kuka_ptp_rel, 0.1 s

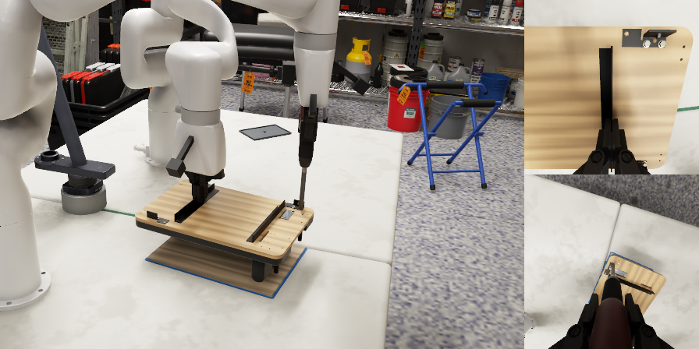R joints 11 15 27 92 -7 75 24, 514 -21 278, 0 1 -100, 27 -96 -1, 34. L joints 35 7 23 127 -4 46 -38, 310 -60 123, 0 0 -100, -99 14 0, 1. Camera 670 -1010 610, -22 89 -40, 96 26 5

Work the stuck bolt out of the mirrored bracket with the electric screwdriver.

R: PTP_REL {A1 -0.07, A2 -0.02, A3 -0.03, A4 -0.19, A5 0.02, A6 0.20, A7 -0.12}
R: GRIP(0.0)
L: GRIP(0.0)
